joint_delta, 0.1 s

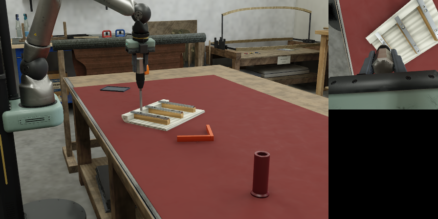R joints 49 19 15 98 3 70 -127, 437 -258 224, 0 17 -98, 100 3 0, 33. Torso joints 430. Base. Camera -37 -1747 496, 35 90 -28, 93 -37 -2

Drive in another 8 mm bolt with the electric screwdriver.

R481504506478499516525467
